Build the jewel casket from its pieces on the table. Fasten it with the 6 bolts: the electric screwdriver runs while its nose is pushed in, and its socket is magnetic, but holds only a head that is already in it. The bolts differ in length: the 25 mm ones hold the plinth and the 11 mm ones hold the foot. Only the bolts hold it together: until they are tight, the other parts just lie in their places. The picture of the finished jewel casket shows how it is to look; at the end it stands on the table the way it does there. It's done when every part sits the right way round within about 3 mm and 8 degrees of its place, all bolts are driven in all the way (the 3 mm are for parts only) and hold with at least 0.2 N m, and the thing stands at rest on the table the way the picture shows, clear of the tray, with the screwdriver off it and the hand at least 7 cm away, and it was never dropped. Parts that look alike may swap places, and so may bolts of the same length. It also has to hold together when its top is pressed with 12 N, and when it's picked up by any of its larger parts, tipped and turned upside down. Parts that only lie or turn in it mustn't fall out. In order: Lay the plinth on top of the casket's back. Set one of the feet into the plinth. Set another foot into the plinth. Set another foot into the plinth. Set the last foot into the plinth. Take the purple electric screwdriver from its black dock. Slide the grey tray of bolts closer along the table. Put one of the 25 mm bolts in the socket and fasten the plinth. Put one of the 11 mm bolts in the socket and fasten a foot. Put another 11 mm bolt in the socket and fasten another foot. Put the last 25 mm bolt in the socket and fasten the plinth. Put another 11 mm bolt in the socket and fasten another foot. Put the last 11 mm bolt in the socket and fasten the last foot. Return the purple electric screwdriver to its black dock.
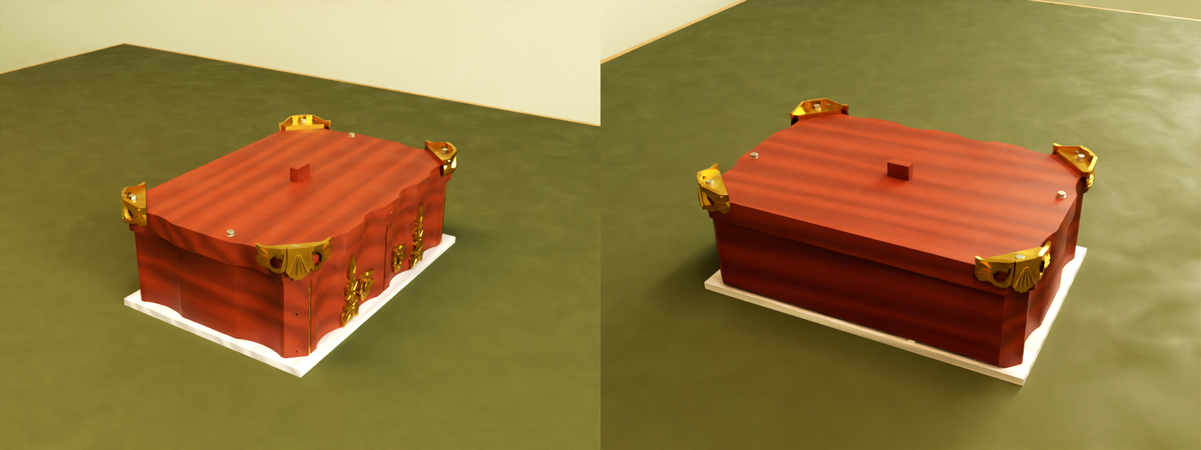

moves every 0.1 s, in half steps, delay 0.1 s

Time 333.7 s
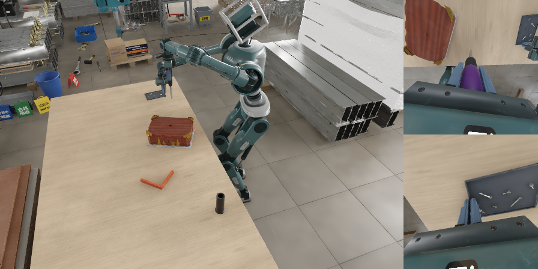C540 R423794729498600499407498464003e495723749 L446720650500600500494500600035e489655589

R538500515
R541500516
R544500516
R542500515
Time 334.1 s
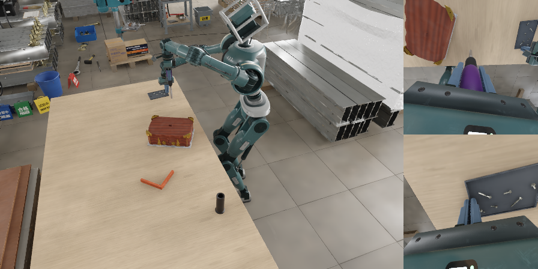C540 R429794731498600499407498463003e500723755 L446720650500600500494500600035e489655589

R539500516
R534500513
R533498512499500497500
R530498512
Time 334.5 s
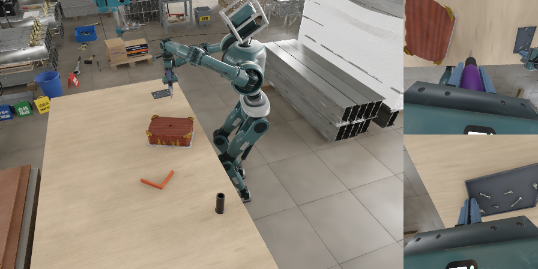C540 R436794733498600499407497463003e505722760 L446720650500600500494500600035e489655589

R525498512
R520498509
hold
hold
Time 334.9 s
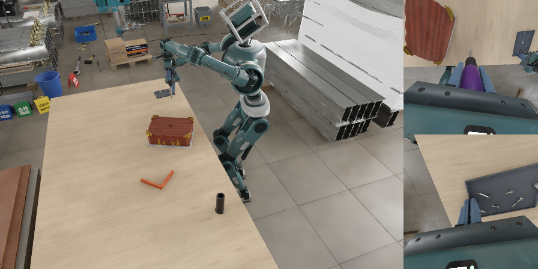C540 R440794735499600498407498463003e508721763 L446720651500600500494500600035e489655589

hold
hold
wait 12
R505498503501500498514
R505498503501500498508
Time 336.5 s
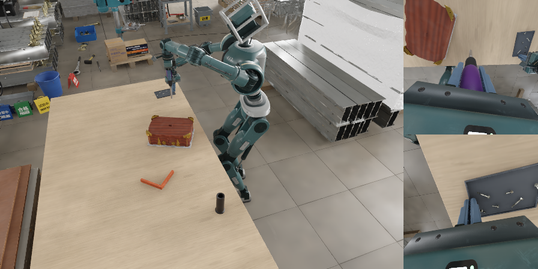C540 R441794735499600498407498463003e509721764 L446720651500600500494500600035e489655589

hold
R500488500
R498466499
R503442486
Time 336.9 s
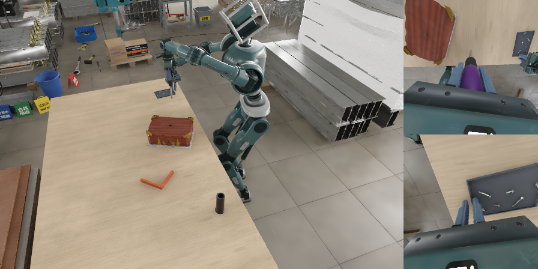C540 R441792735500600499407499463011e509721764 L446720651500600500494500600035e489655589

R512428463
R518438444
R520464436
R519494442
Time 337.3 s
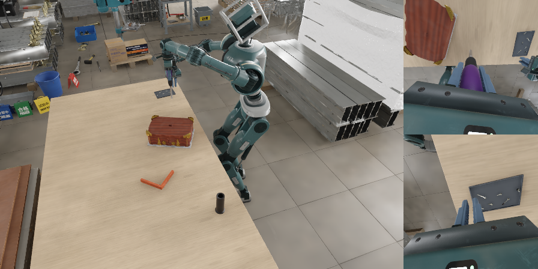C540 R444779727499600499407499463011e509717766 L446720650500600500494500600035e489655589

R516512456
R510516474
R504508489
hold
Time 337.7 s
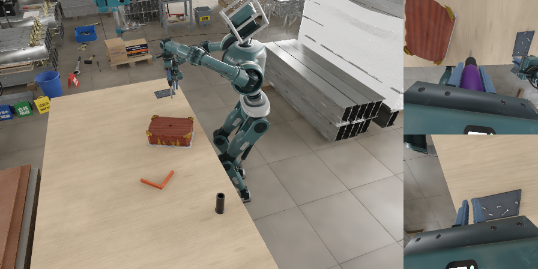C540 R446781719500600499407499463011e507719763 L446720651500600500494500600035e489655589

R500500500
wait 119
R500498500500504500504
R498494503500516500500
R494492506500532500497
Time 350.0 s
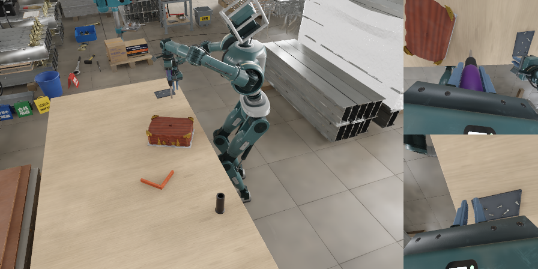C540 R446781719500600499406499465015e507719763 L446720651500600500494500600035e489655589

R492490509500548500500
R492490509500560500500
R492494509500566500500
R490496510500568500500
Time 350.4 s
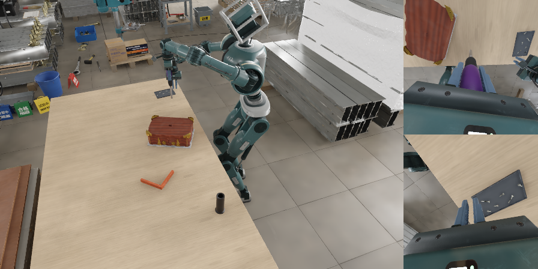C540 R445779720499600499400499502012e507719763 L446720651500600500494500600035e489655589

R490500510500568500500
R490502510502570501500
R491502508502570501500
R492504509500568500500
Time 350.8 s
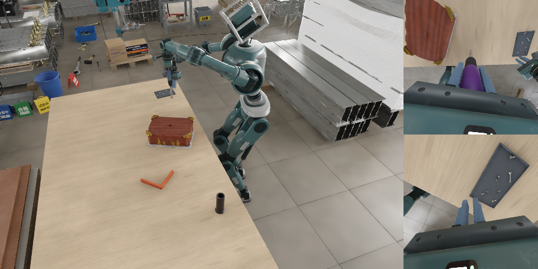C540 R443779723499600500414499551012e507720763 L446720651500600500494500600035e489655589

R491508511500570500500
R491510511500568500500
R490512510500570500500
R490514510500570500500
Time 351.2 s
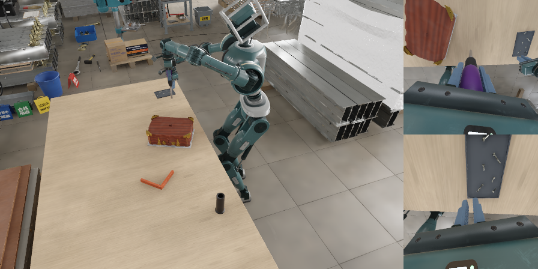C540 R441781725499600500450500586012e507722762 L446720651500600500494500600035e489655589

R492520509500568500500
R491524511500566500500
R491526511502560501500
R493526508502550501500
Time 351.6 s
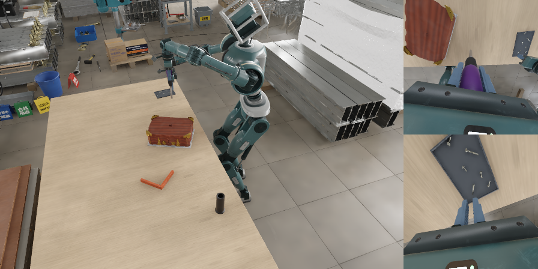C540 R439785727499600500497500600012e506724760 L446720651500600500494500600035e489655589

R494526506500538500500
R495520504499528502500
R498510503
hold
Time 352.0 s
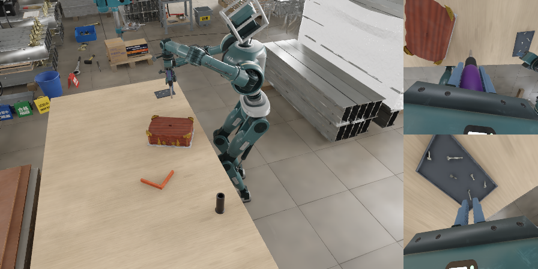C540 R438790728499600500523500597012e506727758 L446720651500600500494500600035e489655589

R500500500500500500500
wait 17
R499500502
R495504502
R492506502500498500500
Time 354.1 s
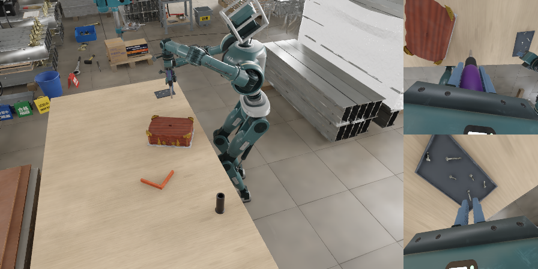C540 R437790729499600500523500597012e506727758 L446720651500600500494500600035e489655589

R492508502
R492506502500498500500
R492508502
R496510500
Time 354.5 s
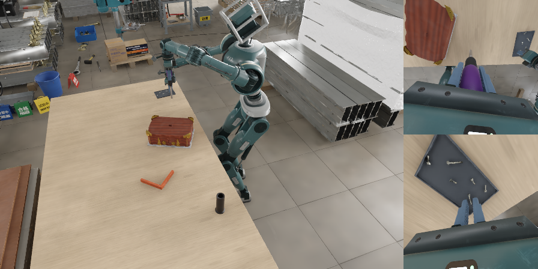C540 R436792729499600500521500598012e505728757 L446720651500600500494500600035e489655589

R500512500
R500512500
R500510500
R500510500
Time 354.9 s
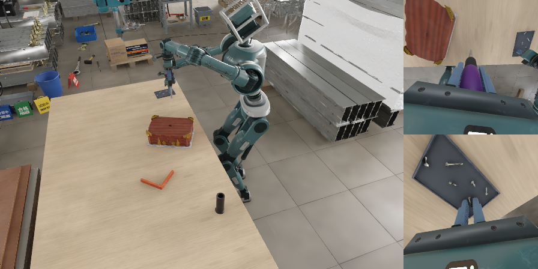C540 R435794729499600500521500598012e505728756 L446720651500600500494500600035e489655589

R500500500500500500495
hold
hold
hold
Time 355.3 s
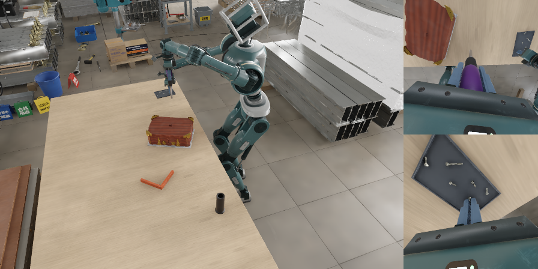C540 R435794729499600500521500598003e505728756 L446720651500600500494500600035e489655589

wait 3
R499500502
R496500502
R495500502
R496500500500500500495
hold
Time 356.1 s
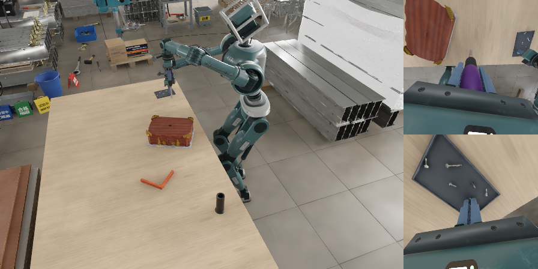C540 R435794729499600500521500598003e504728756 L446720651500600500494500600035e489655589

R498500499
hold
hold
hold
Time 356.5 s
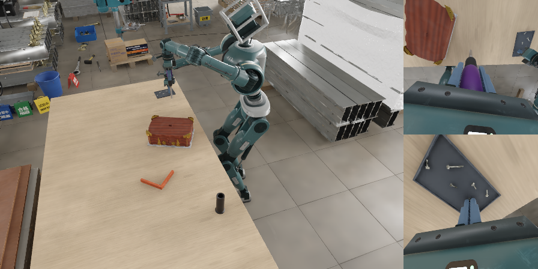C540 R434794729499600500521500598001e504728755 L446720651500600500494500600035e489655589

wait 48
R500498500 L500496500
R500480500499498502500 L497484501
R498458495500496504500 L493468501
R497436477502484513500 L486452501
R497424457503468523500 L477444501
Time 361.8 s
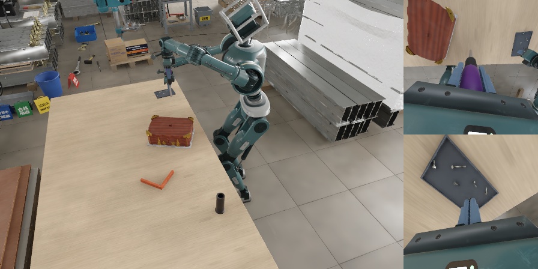C540 R434788728497600500519500598001e504727757 L445716651500600500494500600035e489654590

R494424441500456532500 L468452500
R493430432497448537500 L464468503
R493440427493446540500 L466490504
R494448425489446540500 L473506503
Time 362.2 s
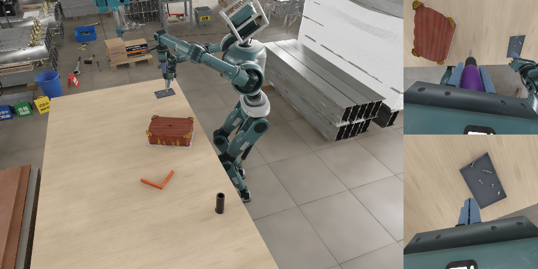C540 R433773715473596495485500599001e507723762 L438707651500600500494500600035e489654594

R498458427484446539500 L487510499
R499462426481444538500 L496504500
R501464422478444536500
R502466423474446534500
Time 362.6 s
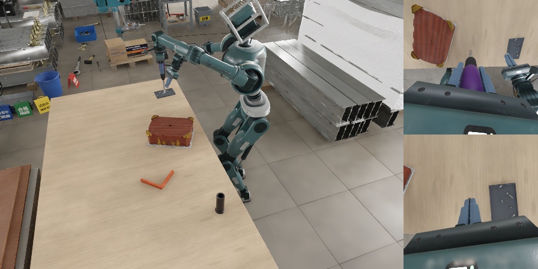C540 R432764700454583470447501585001e513722766 L436709651500600500494500600035e488657597

R505472422470446529500
R508474422468446528500
R508476422466444524500
R508478424465444521500
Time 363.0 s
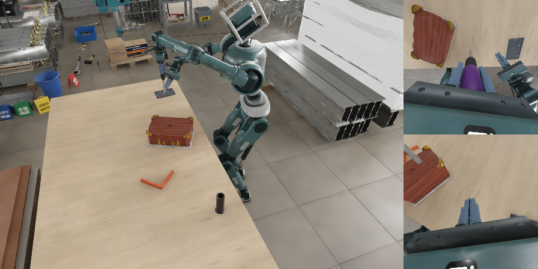C540 R433758683457563436418502557001e515724766 L436709651500600500494500600035e488657597

R507480426462446518500
R511482424460446514500
R516486424457444510500
R515488428459446507500
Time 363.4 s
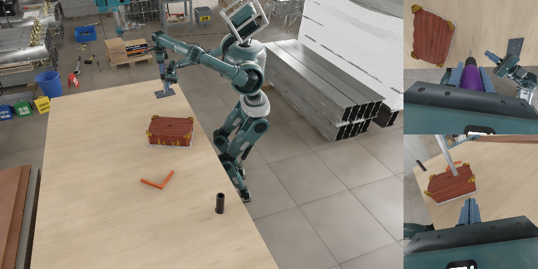C540 R435754667482537409402502520001e510734757 L436709651500600500494500600035e488657597

R516492435461452503500
R514494443468458500500
R512498454475466500500
R508500465482476499500
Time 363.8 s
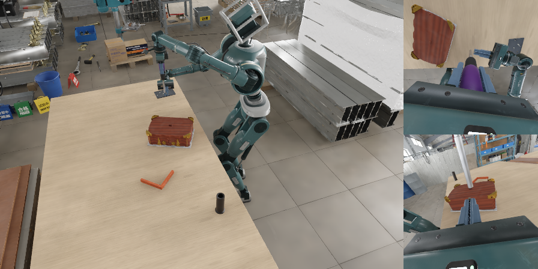C540 R437752654514511402401501486001e501741738 L436709651500600500494500600035e488657597

R506502481490488497500
hold
R500500500500498500500
hold
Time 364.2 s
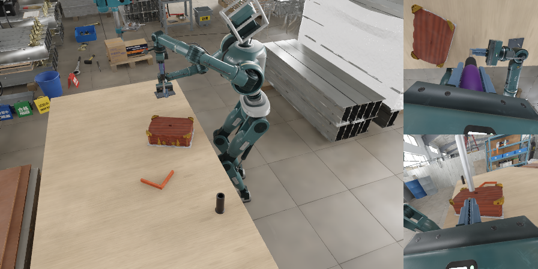C540 R438752651522505403403501478001e496742729 L436709651500600500494500600035e488657597

R500500500
hold
hold
hold
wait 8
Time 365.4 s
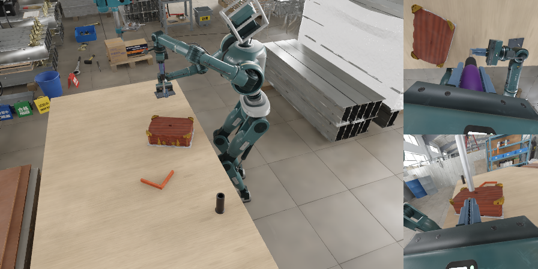C540 R438752651523505403403501477001e496741729 L436709651500600500494500600035e488657597

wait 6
L504502500
L511508501
L513514501
L511516501
L504512500
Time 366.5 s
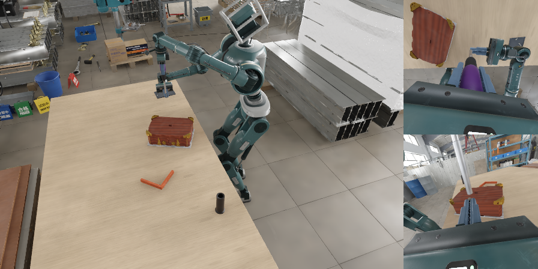C540 R438752651523505403403501477001e496741729 L437711651500600500494500600035e488656596

L501506498
hold
L504500498
L504498500
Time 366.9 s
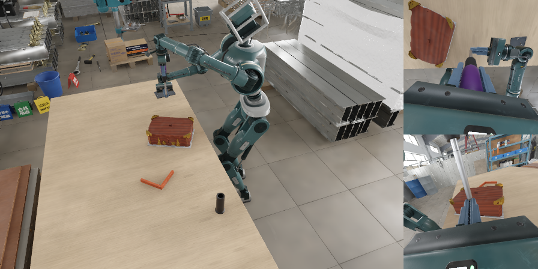C540 R438752651523505403403501477001e496741729 L438713651500600500494500600035e488657595

L502498504
hold
L496500502
hold
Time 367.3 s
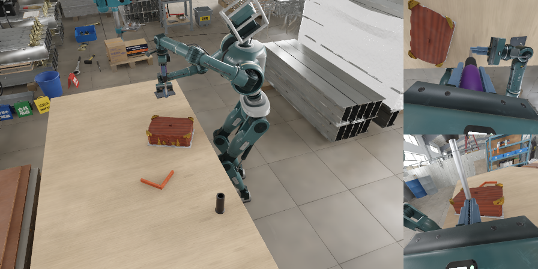C540 R438753651523505403403501477001e496741729 L438713651500600500494500600035e488657595

L499500497
L501500498502490501500
L503498499502474501500
L502498501500464500500e506488506
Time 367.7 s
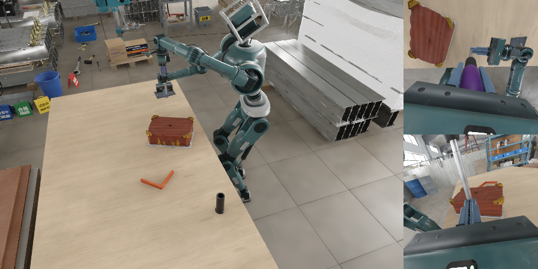C540 R438753651523505403403501477001e496741729 L438713651500600500491500600035e488657595

L500498504500460500500
L500498504500460500500
L497498501500462500500
L498498499502462501500
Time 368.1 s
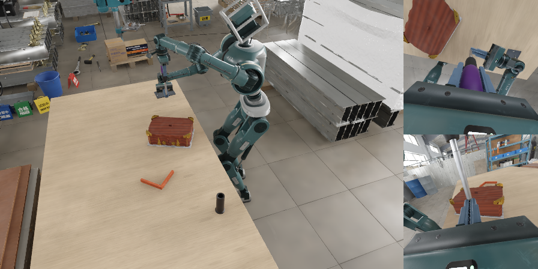C540 R438753651523505403403501477001e496741729 L438713652500600499464500593035e489655596

L502500497502460501500
L504500498502460501500
L503498502500460500500
L502498505500462500500
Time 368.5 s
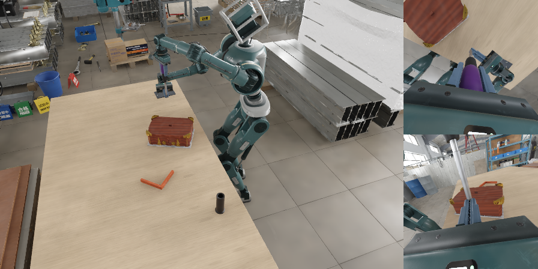C540 R438753651523505403403501477001e496741729 L438713651500600500439500579035e489654596

L500500504500462500500
L497500501500462500500e504494509
L498498499503462499500
L501498498502460501500
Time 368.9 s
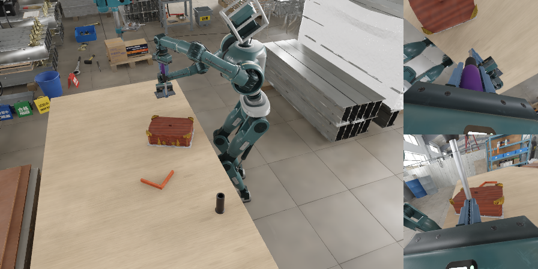C540 R438753651523505403403501477001e496741729 L438713652500600499419500558035e490653598

L503498499500460500500
L502496501500460500500
L500496500500462500500
L500498500500476500500
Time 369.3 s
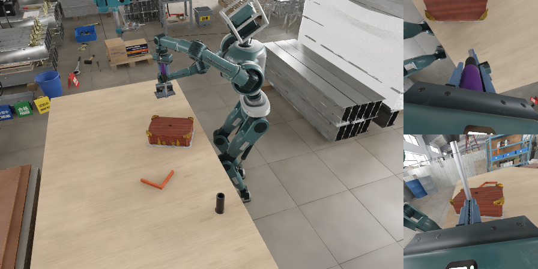C540 R438752651523505403403501477001e496741729 L438713651500600500405500532035e491652598

L500498500501496498500
L500498500500506500500
hold
hold
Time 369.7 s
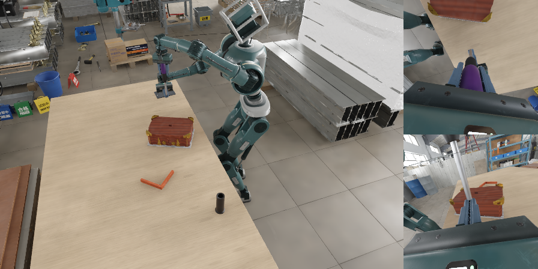C540 R438752651523505403403501477001e496741729 L438713651500600500403500524035e491652598

L500496500
hold
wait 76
R500502500500500500514
R500502500500500500508
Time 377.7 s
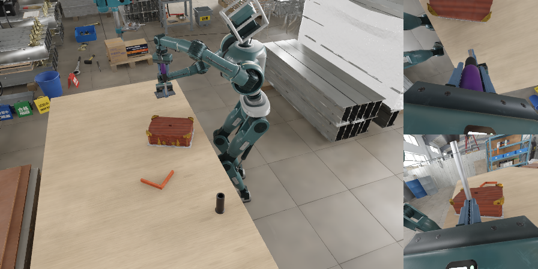C540 R438752651523505403403501477001e496741729 L438713651500600500403500524035e491652598

hold
hold
R500498504 L500494500
R496496523 L502478501
R489496547504504500503 L500460496
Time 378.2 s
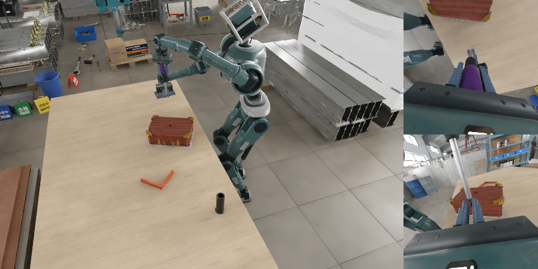C540 R438753651523505403403501477009e496741729 L438713651500600500403500524035e491652598

R481496570519514504500 L494450478e510482494
R477498581534526505500 L483452456
R477504586545536505500 L473468430
R479512582552540502500 L466488414
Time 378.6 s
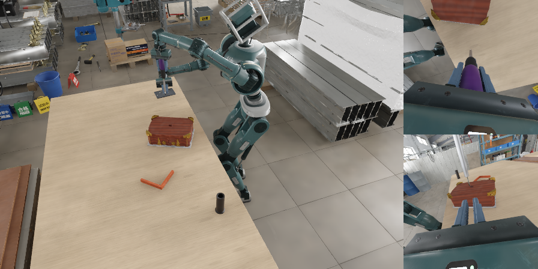C540 R435752664513518402401501487012e499738740 L437704647500600500403500525035e493649597

R478518584554542498500 L464502406
R479522582553544496500 L466510410
R481528586553544491500 L466518410e497512457
R484534585552542486500 L467526412
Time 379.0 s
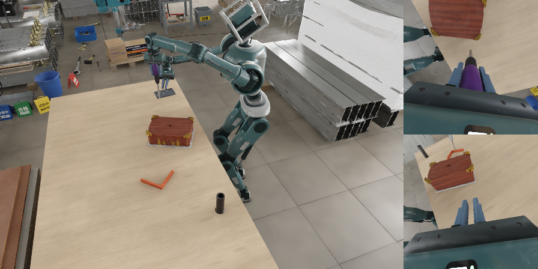C540 R430756682485554417402501519012e507728758 L429704628500600500403500525035e492651586

R484538585552542481500 L468534415
R486544589552544477500 L468540415e488538456
R489550588548544472500 L470546423
R490558591546544468500 L473554430
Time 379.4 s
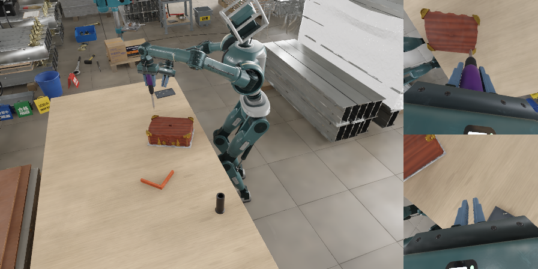C540 R427764700473582450412501548012e508719764 L422711610500600500403500524035e490656577

R492566587542544466500 L479554444
R494572584540540465500 L483550456
R497572570531534469500 L487542470
R500564553523526476500 L491530479
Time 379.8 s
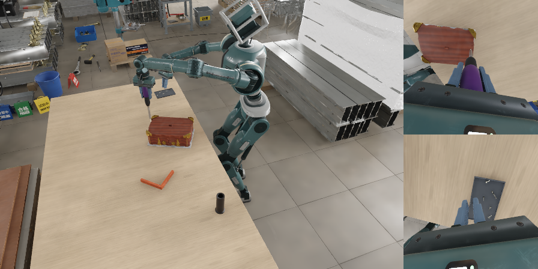C540 R426778719486598486432501573012e501718759 L417722597500600500403500525035e488664572

R502556538514518483500 L497514489
R501540523509510489500
R502522513506506494500
hold
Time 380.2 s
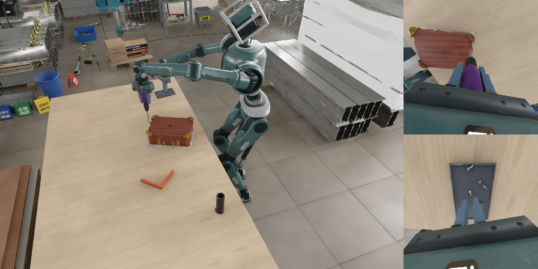C540 R425789728498600499444500583012e496721753 L416727594500600500403500524035e487666570

hold
hold
hold
hold
hold
